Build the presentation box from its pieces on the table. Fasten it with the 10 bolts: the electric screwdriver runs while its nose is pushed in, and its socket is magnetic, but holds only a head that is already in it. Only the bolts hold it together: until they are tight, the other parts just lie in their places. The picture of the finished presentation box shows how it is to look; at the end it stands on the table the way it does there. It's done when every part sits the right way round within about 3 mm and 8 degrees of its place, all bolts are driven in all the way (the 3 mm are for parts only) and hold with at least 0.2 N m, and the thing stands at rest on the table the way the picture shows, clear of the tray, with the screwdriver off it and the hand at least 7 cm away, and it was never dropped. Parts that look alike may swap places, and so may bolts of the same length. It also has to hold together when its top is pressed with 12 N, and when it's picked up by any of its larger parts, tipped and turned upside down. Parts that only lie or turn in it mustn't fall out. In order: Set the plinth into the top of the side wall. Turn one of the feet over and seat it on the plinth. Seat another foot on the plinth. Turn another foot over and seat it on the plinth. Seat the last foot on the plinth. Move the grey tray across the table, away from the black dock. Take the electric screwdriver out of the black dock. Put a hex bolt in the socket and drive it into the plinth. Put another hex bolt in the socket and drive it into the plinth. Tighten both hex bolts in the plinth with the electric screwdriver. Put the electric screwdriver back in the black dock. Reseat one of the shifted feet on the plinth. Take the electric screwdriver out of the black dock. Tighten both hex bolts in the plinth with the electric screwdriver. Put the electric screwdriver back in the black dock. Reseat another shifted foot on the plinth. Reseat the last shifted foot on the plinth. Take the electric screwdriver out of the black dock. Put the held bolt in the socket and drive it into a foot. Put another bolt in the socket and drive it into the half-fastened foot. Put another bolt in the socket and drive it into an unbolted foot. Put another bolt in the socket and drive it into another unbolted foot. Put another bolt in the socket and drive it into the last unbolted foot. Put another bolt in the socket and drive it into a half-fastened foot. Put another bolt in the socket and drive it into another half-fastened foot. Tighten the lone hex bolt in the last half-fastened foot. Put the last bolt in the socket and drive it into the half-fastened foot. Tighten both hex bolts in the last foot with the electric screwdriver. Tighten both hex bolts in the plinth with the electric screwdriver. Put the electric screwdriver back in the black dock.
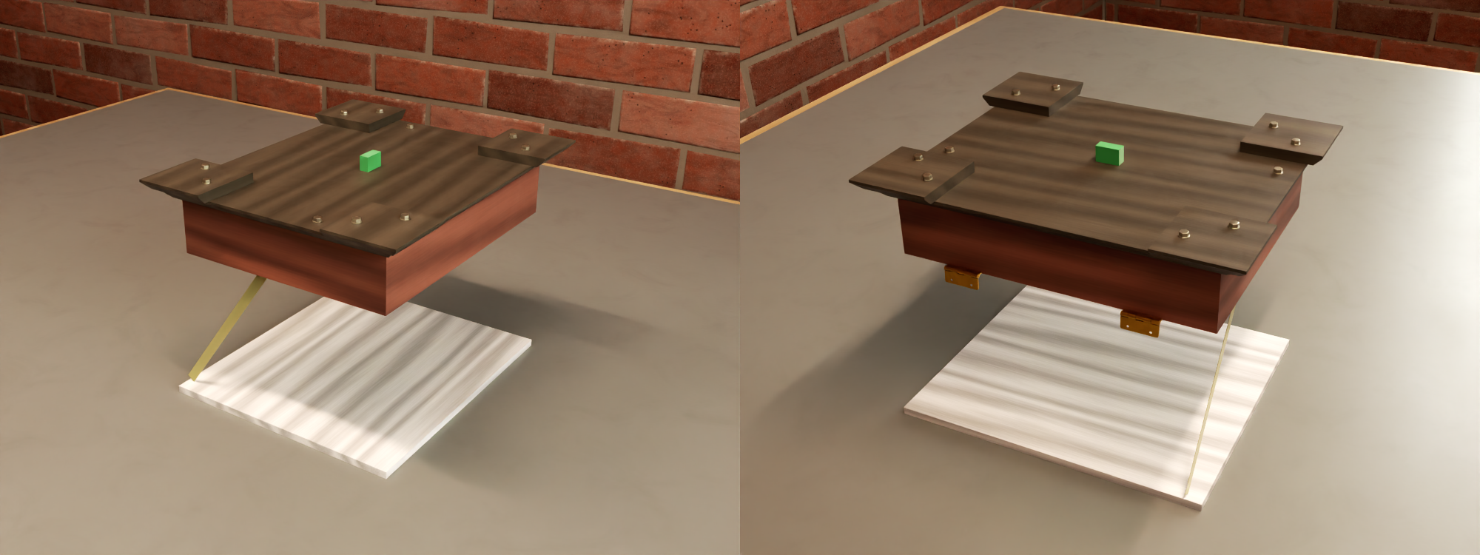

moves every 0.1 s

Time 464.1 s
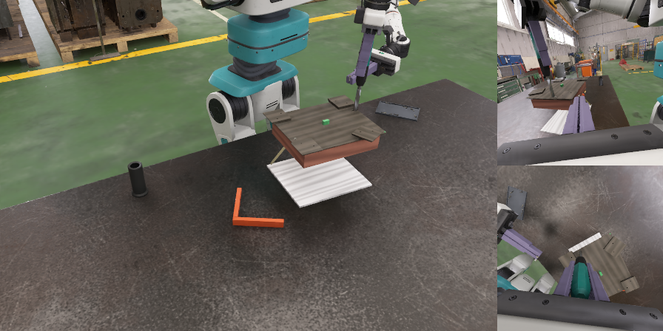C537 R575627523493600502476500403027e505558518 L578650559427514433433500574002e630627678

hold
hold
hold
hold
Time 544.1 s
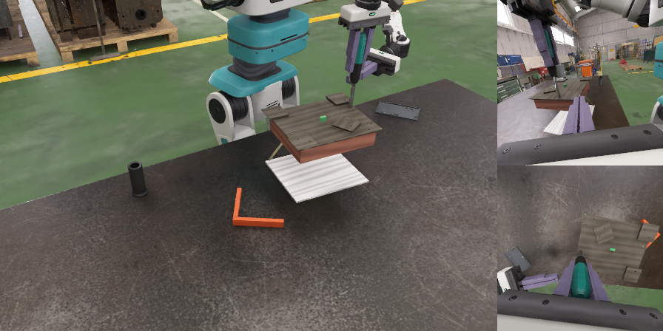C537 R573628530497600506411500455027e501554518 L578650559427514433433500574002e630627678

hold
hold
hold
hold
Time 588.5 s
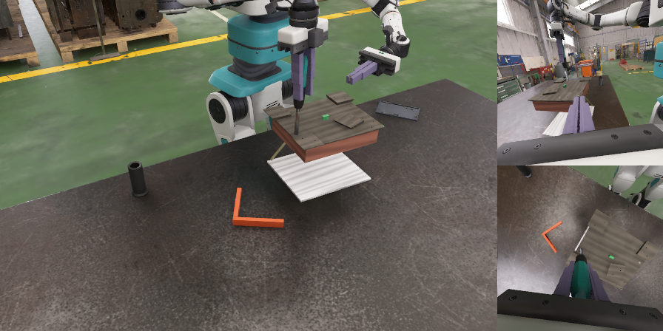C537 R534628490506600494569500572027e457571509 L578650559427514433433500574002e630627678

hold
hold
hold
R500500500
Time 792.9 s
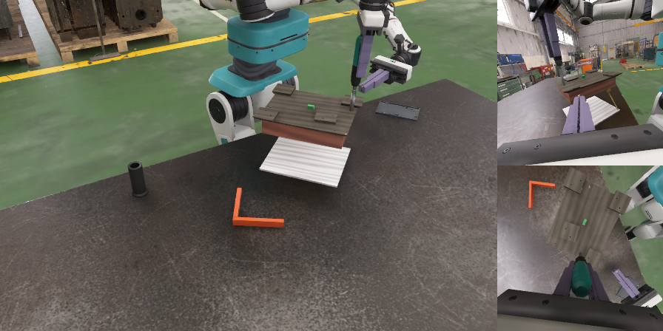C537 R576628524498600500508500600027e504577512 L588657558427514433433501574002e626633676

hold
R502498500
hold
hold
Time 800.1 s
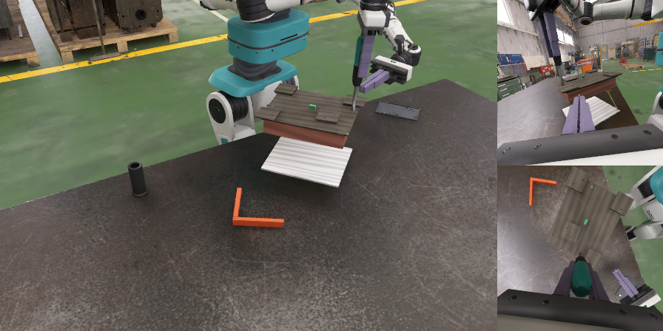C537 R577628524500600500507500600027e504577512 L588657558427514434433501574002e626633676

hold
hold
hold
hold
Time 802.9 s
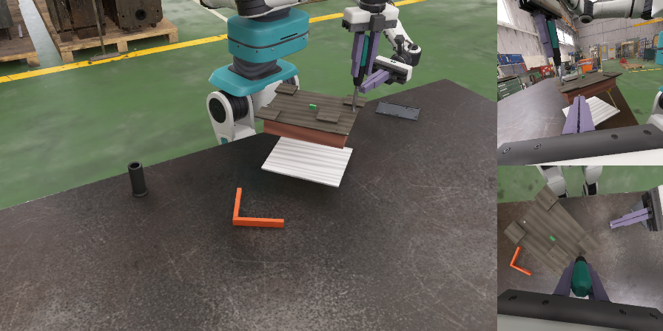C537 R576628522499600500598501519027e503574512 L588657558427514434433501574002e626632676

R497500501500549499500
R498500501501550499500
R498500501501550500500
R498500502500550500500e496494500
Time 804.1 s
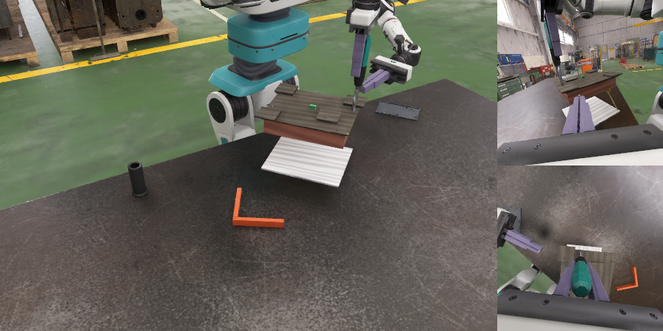C537 R574628524500600499450499413027e500568512 L588657558427514434433501574002e626632676

R502499502501549500500
R502499502500549500500
R501499501500535500500
R500499500500514500500
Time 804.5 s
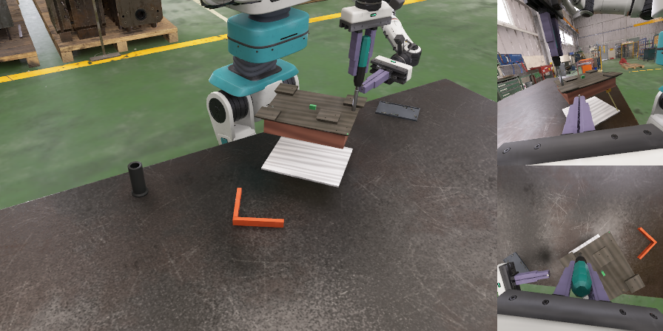C537 R574628525500600500410500456027e500567513 L588657558427514434433501574002e626632676

R500499500
R500499500500500501500
hold
hold
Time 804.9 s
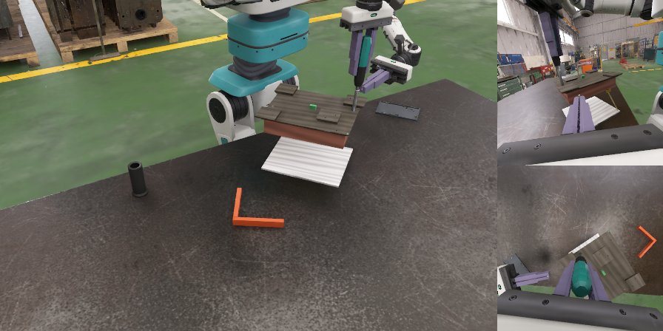C537 R574628525500600499410500456027e501566513 L589657558427514433433501574002e626632676

hold
R500500501
R501501501
R501502501
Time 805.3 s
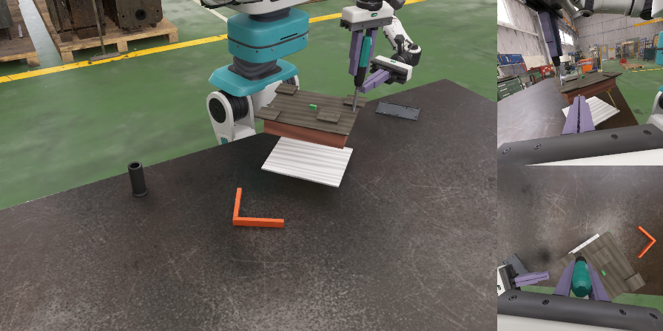C537 R574628525499600499410499456027e501566513 L588657558427514434433501574002e626632676

R500503500501497500500
R499503500501479500500
R499502499501460500500
R499502498501451500500
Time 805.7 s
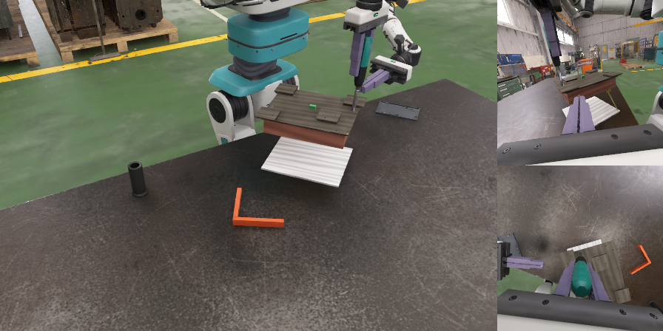C537 R574628525499600499434499424027e501568513 L588657558427514433433501574002e626632676

R499502498501450499500
R499502498501450499500
R500502498501450499500e497504498
R501503497500450499500
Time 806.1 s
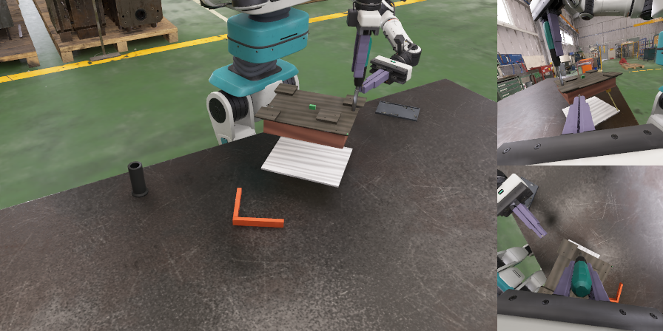C537 R574628523500600500504500400027e500570512 L588657558427514434433501574002e626632676

R501502498500450499500
R502502497500450499500
R503503497501449499500
R503503497501449499500
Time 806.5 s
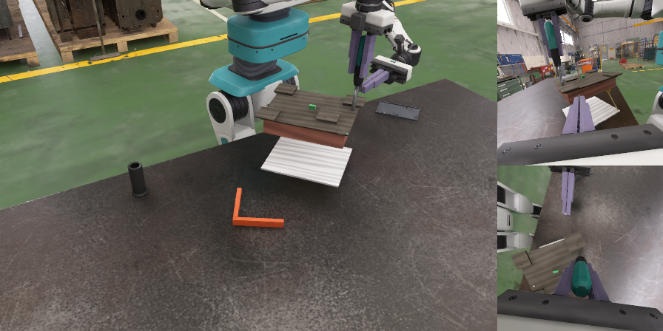C537 R574628522500600501572501431027e501572511 L588657558427514433433501574002e626632676

R504503498500450499500
R504502499500450499500
R504502500500450499500e502502500
R505503500500450499500
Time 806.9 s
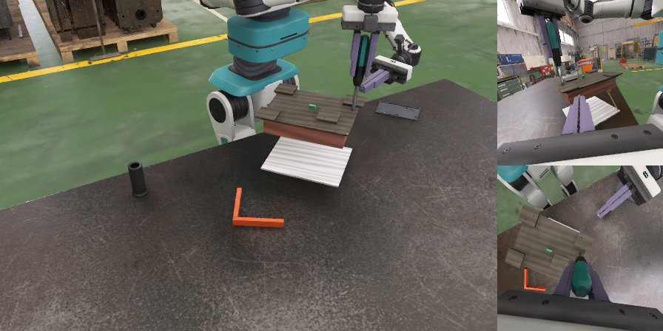C537 R575628522499600500600501500027e502574512 L588657558427514434433501574002e626632676

R505503501500450499500
R504502501501450499500
R504502501501449499500
R503502502501449499500
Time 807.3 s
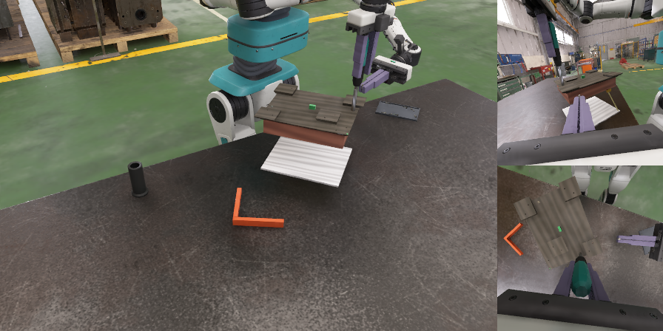C537 R577628523499600501572501569027e504575512 L588657558427514434433501574002e626632676

R503502503500450499500
R502502503500450499500
R502502502501453499500
R501501501501471499500
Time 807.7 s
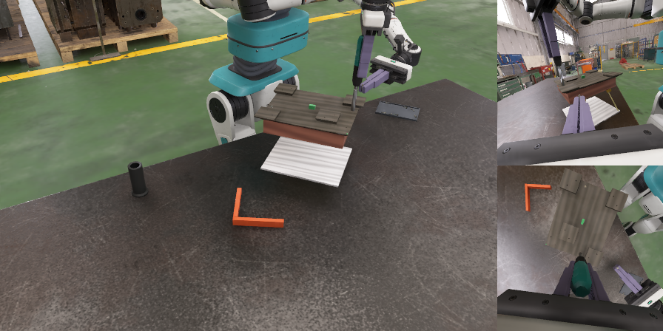C537 R577628524498600501511500599027e505576512 L588657558427514433433501574002e626632676

R501499501500490499500
hold
hold
hold
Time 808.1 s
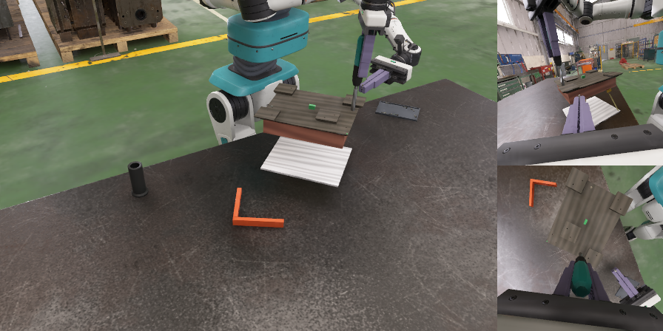C537 R577628524498600500508500600027e505576512 L588657558427514434433501574002e626632676

hold
hold
hold
hold
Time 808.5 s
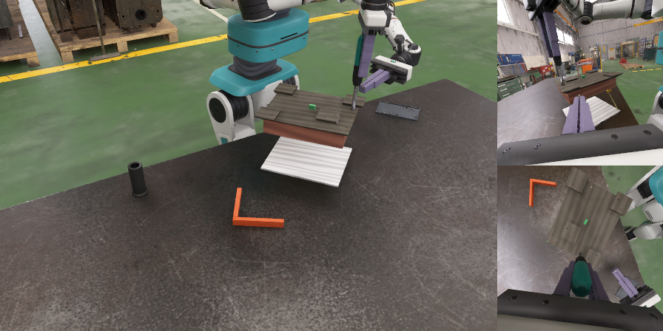C537 R577628524498600500508500600027e505576512 L588657558427514434433501574002e626632676

hold
hold
hold
hold
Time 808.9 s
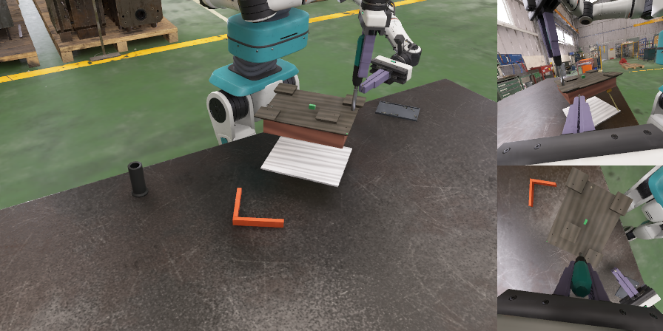C537 R577628524498600501508500600027e505576512 L588657558427514433433501574002e626632676

hold
hold
hold
hold
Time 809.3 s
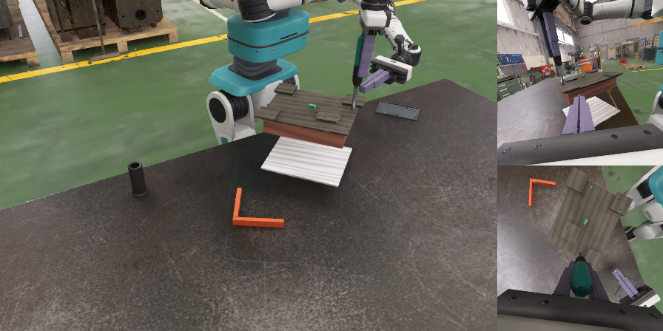C537 R577628524498600501508500600027e505576512 L588657558427514434433501574002e626632676

hold
hold
hold
hold
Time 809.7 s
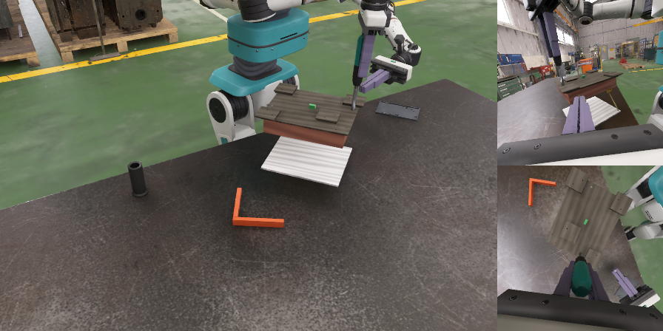C537 R577628524499600501508499600027e505577512 L588657558427514434433501574002e626632676

hold
hold
hold
hold
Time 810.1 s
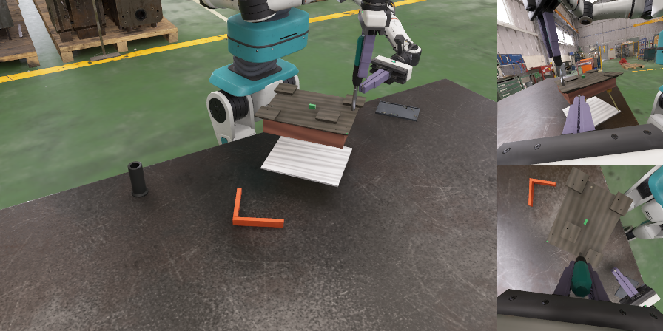C537 R577628524498600501508499600027e505577512 L588657558427514434433501574002e626632676

hold
hold
hold
hold
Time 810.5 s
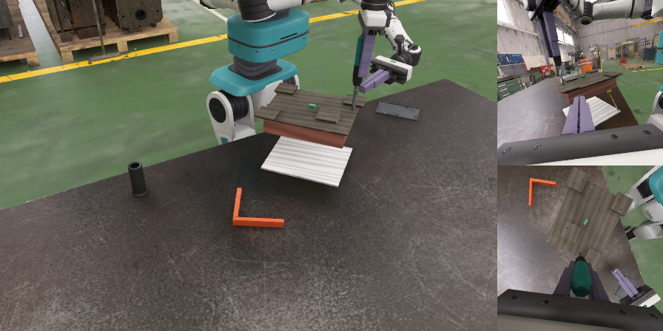C537 R577628524499600500508500600027e505577512 L588657558427514434433501574002e626632676

hold
hold
hold
hold
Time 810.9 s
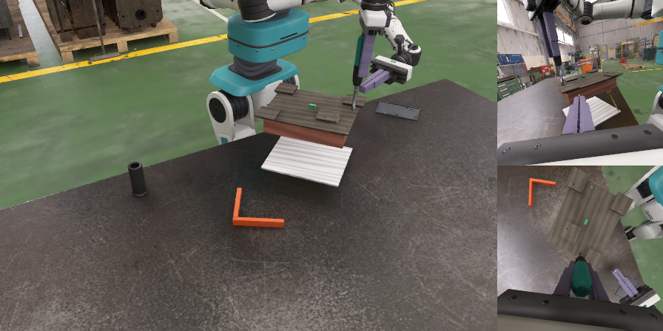C537 R577628524499600501508499600027e505577512 L588657558427514434433501574002e626632676

hold
hold
hold
hold
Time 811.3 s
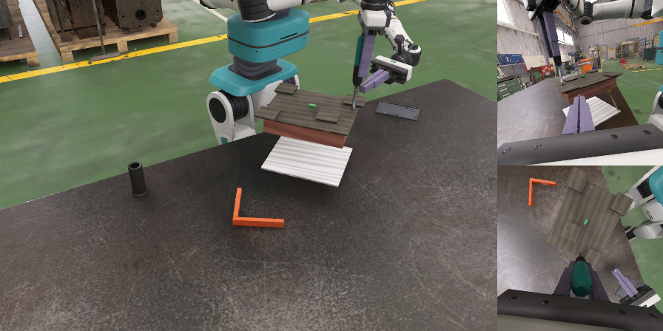C537 R577628524499600501508500600027e505577512 L588657558427514434433501574002e626632676

hold
hold
hold
hold
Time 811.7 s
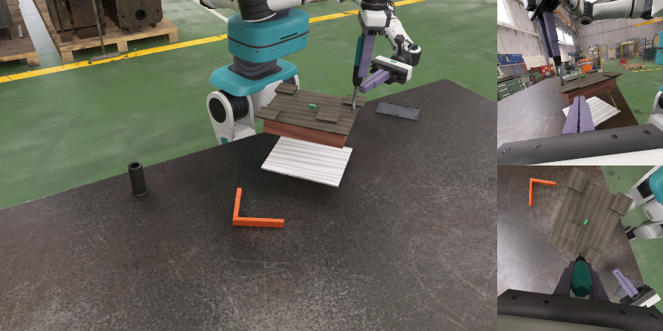C537 R577628524499600500508500600027e505577512 L588657558427514434433501574002e626632676

hold
hold
hold
hold
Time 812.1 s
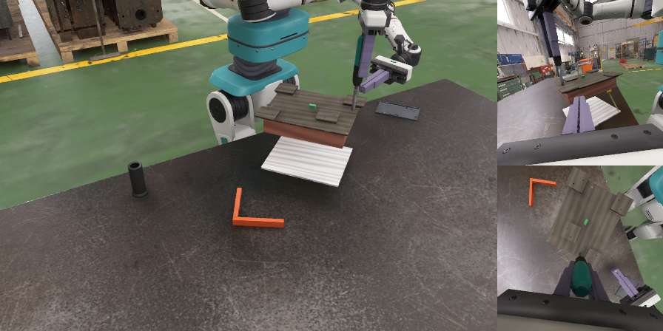C537 R577628524499600500508500600027e505576512 L588657558427514434433501574002e626632676

hold
hold
hold
hold
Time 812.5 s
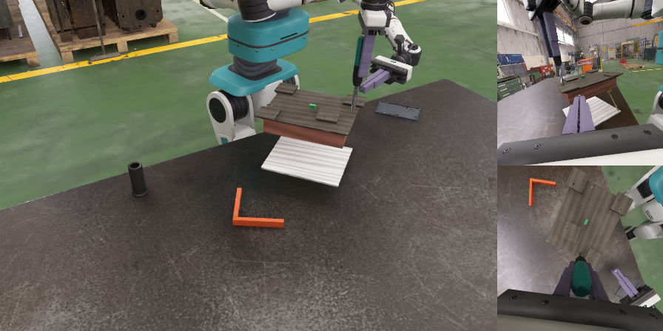C537 R577628524499600500508500600027e505577512 L588657558427514434433501574002e626632676

hold
hold
hold
hold
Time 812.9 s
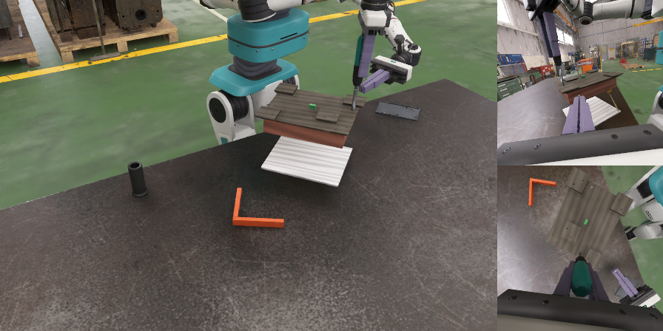C537 R577628524499600501508500600027e505577512 L588657558427514434433501574002e626632676

hold
hold
hold
hold
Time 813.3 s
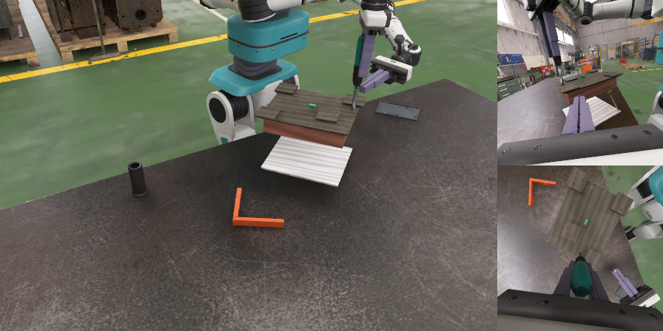C537 R577628524499600501508499600027e505577512 L588657558427514434433501574002e626632676

hold
hold
hold
hold
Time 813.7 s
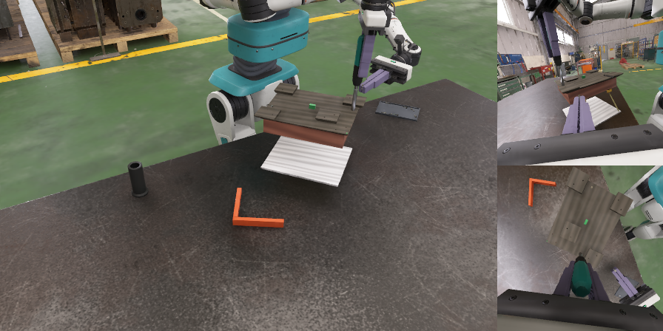C537 R577628524499600501508499600027e505577512 L588657558427514434433501574002e626632676

hold
hold
hold
hold
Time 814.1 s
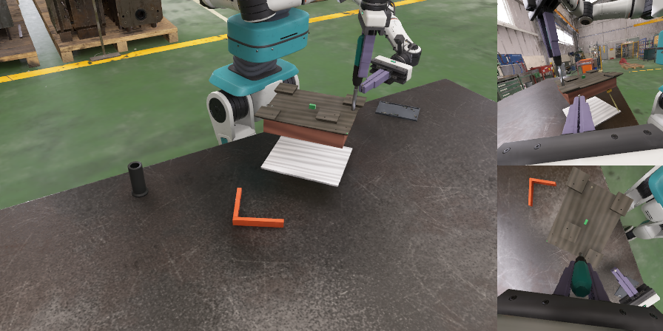C537 R577628524499600501508499600027e505577512 L588657558427514434433501574002e626632676

hold
hold
hold
hold
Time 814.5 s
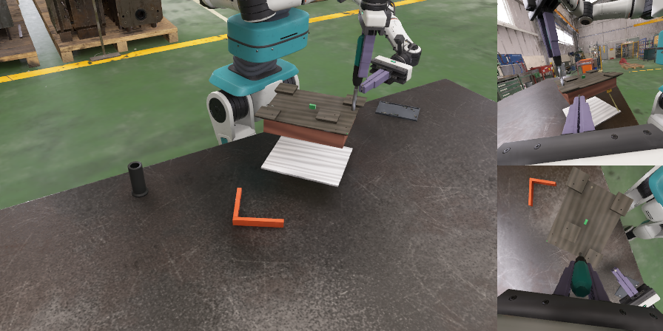C537 R577628524499600501508499600027e505577512 L588657558427514434433501574002e626632676

hold
hold
hold
hold
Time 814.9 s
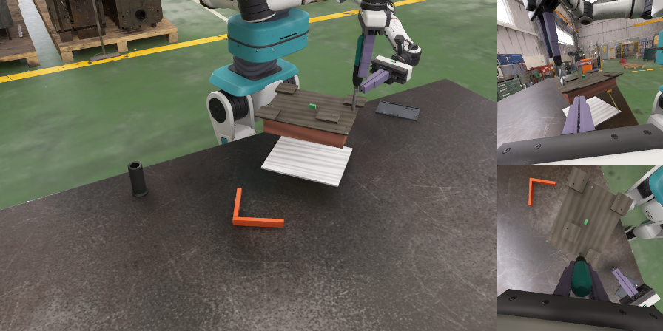C537 R577628524499600501508500600027e505577512 L588657558427514434433501574002e626632676

hold
hold
hold
hold
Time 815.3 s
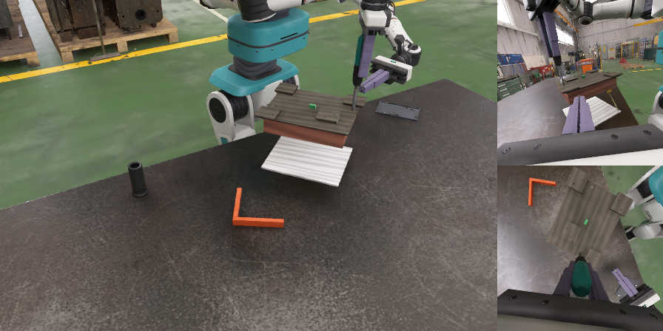C537 R577628524499600501508499600027e505577512 L588657558427514434433501574002e626632676

hold
hold
hold
hold
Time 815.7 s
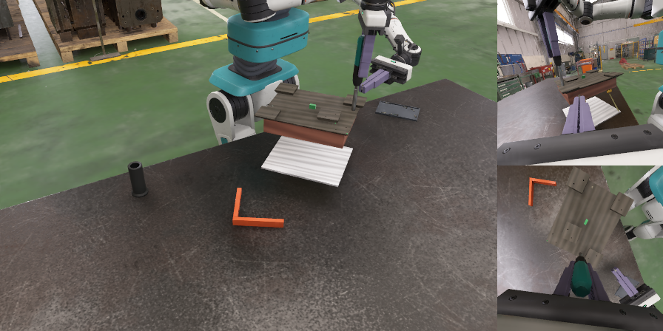C537 R577628524499600500508500600027e505577512 L588657558427514434433501574002e626632676

hold
hold
hold
hold
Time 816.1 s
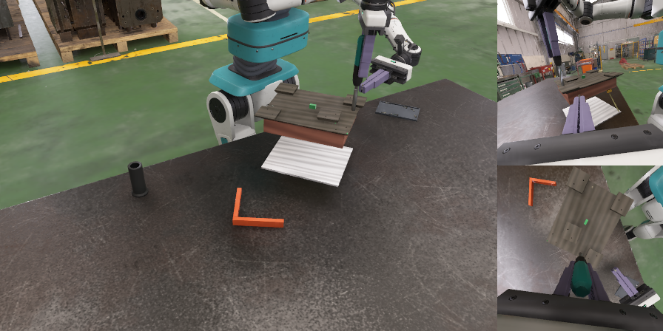C537 R577628524499600501508499600027e505577512 L588657558427514434433501574002e626632676

hold
hold
hold
hold
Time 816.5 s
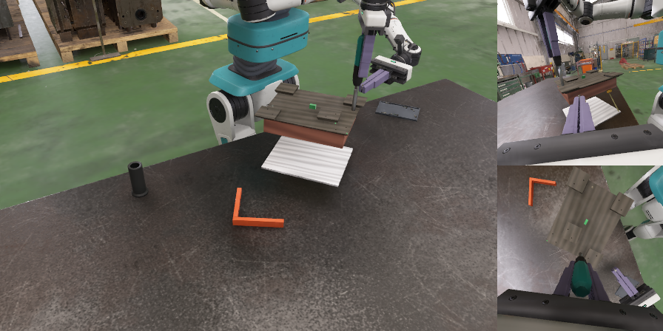C537 R577628524499600501508500600026e505577512 L588657558427514434433501574002e626632676

hold
hold
hold
hold
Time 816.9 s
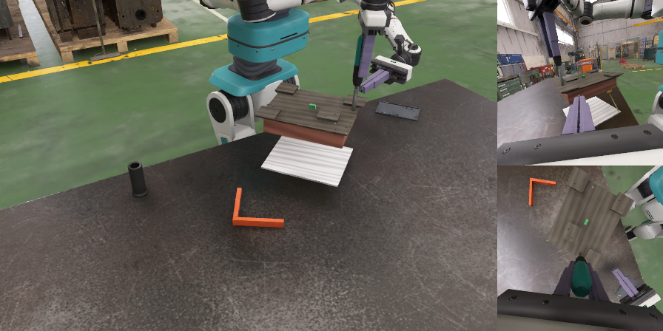C537 R577628524499600500508500600027e505577512 L588657558427514434433501574002e626632676

hold
hold
hold
hold
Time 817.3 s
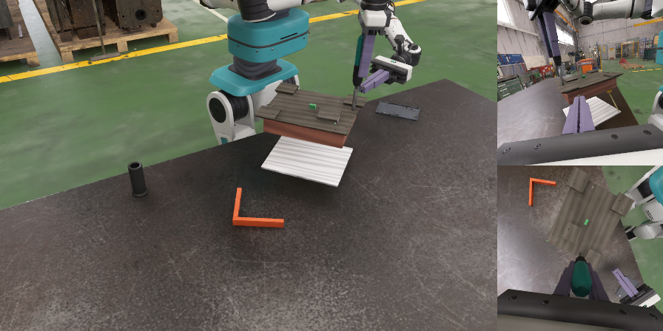C537 R577628524499600500508500600027e505577512 L588657558427514434433501574002e626632676

hold
hold
hold
hold
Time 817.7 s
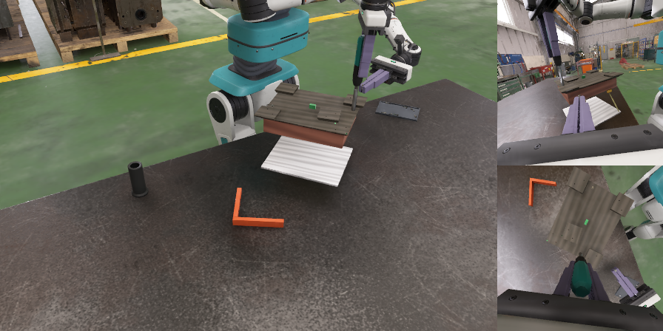C537 R577628524499600500508500600027e505577512 L588657558427514434433501574002e626632676

hold
hold
hold
hold
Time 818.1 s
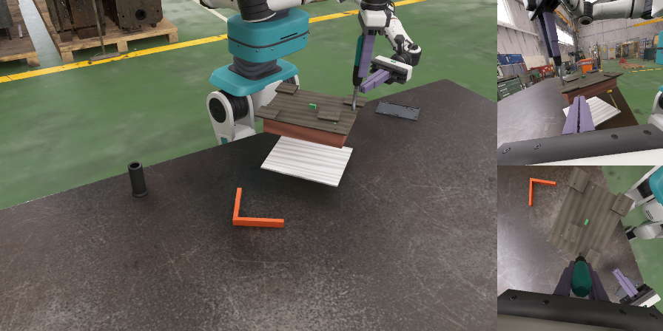C537 R577628524499600500508500600027e505577512 L588657558427514434433501574002e626632676

hold
hold
hold
hold
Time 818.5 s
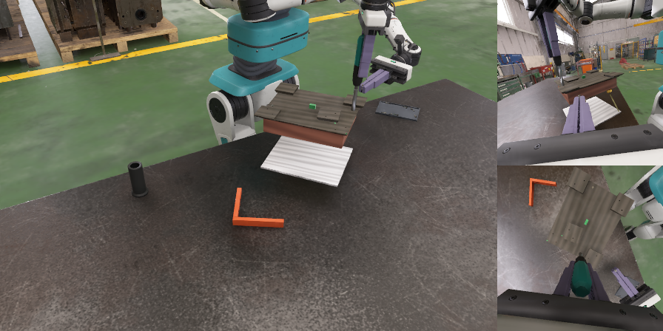C537 R577628524499600500508500600027e505576512 L588657558427514434433501574002e626632676

hold
hold
hold
hold
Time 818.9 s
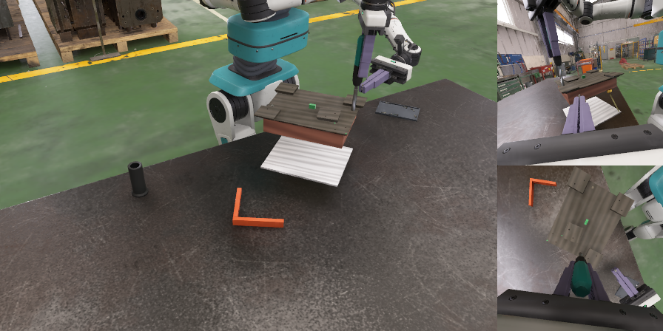C537 R577628524499600500508500600027e505577512 L588657558427514434433501574002e626632676

hold
hold
hold
hold
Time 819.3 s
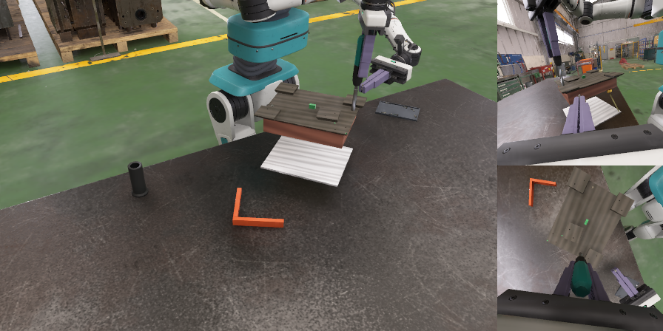C537 R577628524499600500508500600027e505577512 L588657558427514434433501574002e626632676

R501498499
R501497499
R501494499
R500490500
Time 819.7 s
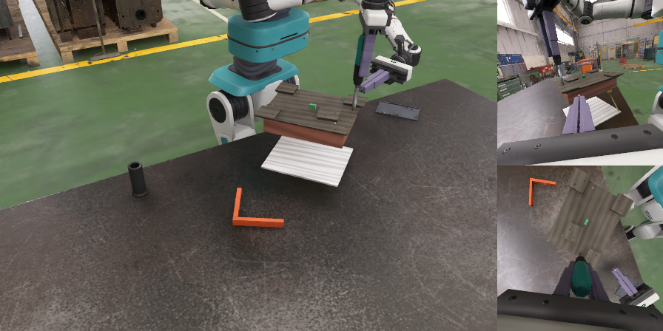C537 R577627524499600501508500600027e505576512 L588657558427514434433501574002e626632676

R500486500
R500486501
R500489501
R500493500
